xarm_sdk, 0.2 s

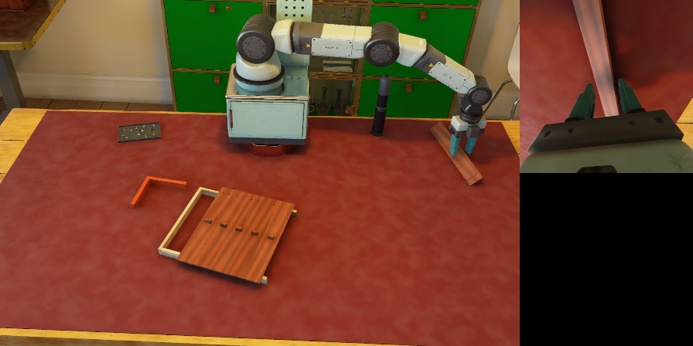R 82 632 45, 0 1 -100, -22 98 0, 44. Camera 1525 58 1129, -77 -4 -64, -5 100 -1
arm.set_servo_cartesian([82.3, 632.0, 44.8, 179.7, 0.0, -167.4])
arm.set_gripper_position(397)

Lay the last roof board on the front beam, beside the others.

arm.set_servo_cartesian([82.3, 632.4, 28.6, 179.6, 0.1, -167.1])
